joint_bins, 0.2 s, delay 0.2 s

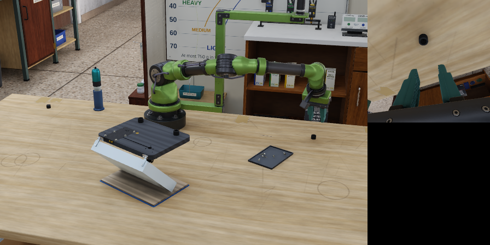R joints -60 71 66 54 -66 85 -86, -27 594 79, -36 10 -93, -26 -97 0, 34. Camera 1824 575 840, -88 -24 -40, -26 97 -1

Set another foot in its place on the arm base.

133 132 126 133 129 121 127 94
